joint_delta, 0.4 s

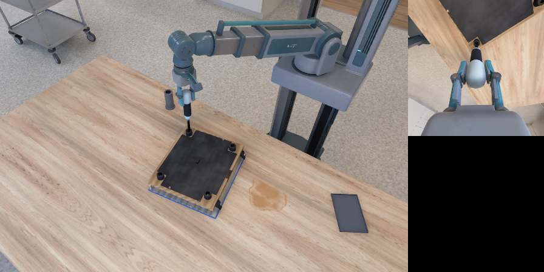R joints 27 104 75 75 0 -104 82, 577 -268 256, -1 1 -100, 94 -33 -1, 36. Torso joints 605. Base. Camera 1216 299 1032, -52 -40 -76, -59 80 -2

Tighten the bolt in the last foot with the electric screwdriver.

R500499500500499502500464
